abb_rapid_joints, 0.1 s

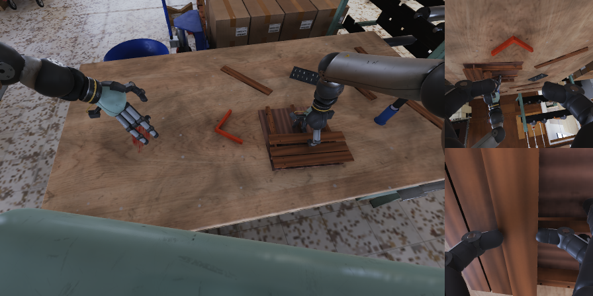R joints 90 20 -128 58 -65 24 118, 606 -263 44, -16 -3 -99, 96 22 -16, 33, tips 0 -26 129, 23 77 145, 0 25 130, -23 78 145. L joints 86 87 -90 122 -48 8 -32, 503 293 242, 40 -51 -76, 90 40 21, 49, tips 0 34 129, 23 -102 129, 0 -33 131, -23 -102 130. Torso joints 748. Base. Camera 123 11 699, 51 7 -86, 14 -99 0
T_ROB_R: MoveAbsJ [90.4,20.2,-128.5,58.3,-64.7,23.7,117.9], vmax, fine, tool0;
T_ROB_R: g_MoveTo 33.0;
T_ROB_R: Set_thumb [0.0,-26.1,129.2];
T_ROB_R: Set_index [23.0,77.4,145.1];
T_ROB_R: Set_middle [0.0,24.6,130.2];
T_ROB_R: Set_ring [-23.0,78.1,144.8];
T_ROB_L: MoveAbsJ [86.2,86.5,-90.2,122.4,-47.6,8.2,-32.5], vmax, fine, tool0;
T_ROB_L: g_MoveTo 49.0;
T_ROB_L: Set_thumb [0.0,34.1,129.2];
T_ROB_L: Set_index [23.0,-102.2,128.9];
T_ROB_L: Set_middle [0.0,-32.6,130.9];
T_ROB_L: Set_ring [-23.0,-102.2,129.6];
Set_torso [748.3];
Set_base [0.0,0.0,0.0];

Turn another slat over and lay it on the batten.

T_ROB_R: MoveAbsJ [89.8,20.1,-128.5,57.9,-64.3,23.5,117.8], vmax, fine, tool0;
T_ROB_R: g_MoveTo 17.4;
T_ROB_R: Set_thumb [0.0,-9.7,117.8];
T_ROB_R: Set_index [23.0,77.4,145.0];
T_ROB_R: Set_middle [0.0,3.1,121.3];
T_ROB_R: Set_ring [-23.0,78.2,144.7];
T_ROB_L: Set_thumb [0.0,33.9,129.3];
T_ROB_L: Set_index [23.0,-101.9,129.2];
T_ROB_L: Set_middle [0.0,-32.9,130.9];
T_ROB_L: Set_ring [-23.0,-102.8,129.0];
Set_base [0.0,0.1,0.0];
